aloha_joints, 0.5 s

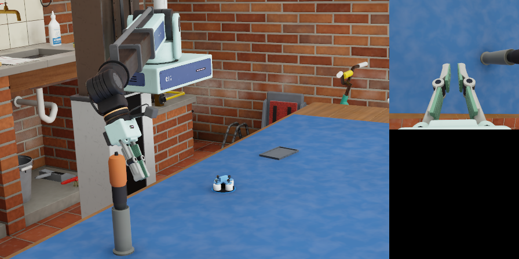R joints 62 85 163 160 25 -67 99, 526 -710 896, 48 -9 -87, 17 -97 19, 13. Torso joints 677. Base. Camera 1467 -1854 1379, -55 80 -25, 83 55 -4
[1.081, 1.478, 0.163, 0.160, 0.428, -1.174, 1.735, 0.13, 0.677, 0.000, 0.000, 0.000]

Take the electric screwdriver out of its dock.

[1.069, 1.565, 0.189, 0.186, 0.324, -1.330, 1.048, 0.60, 0.677, 0.000, 0.000, 0.000]
